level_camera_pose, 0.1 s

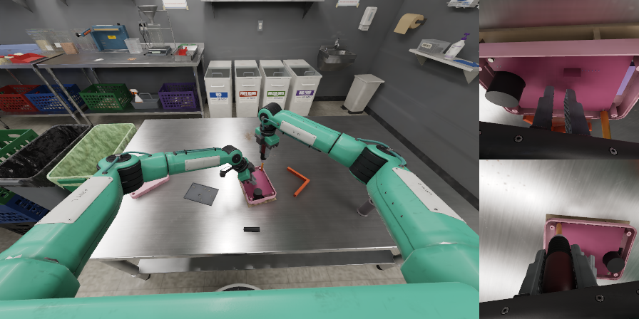R 117 538 569, -1 100 0, 53 0 -85, 30. L 70 651 488, 50 87 1, -3 0 100, 14. Base. Camera 707, 0 72 70, 100 0 0
R529634392499600500553500415030 L517663372550587501497500600014 B500500500

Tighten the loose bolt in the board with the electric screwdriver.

R529636392500600500553500415010
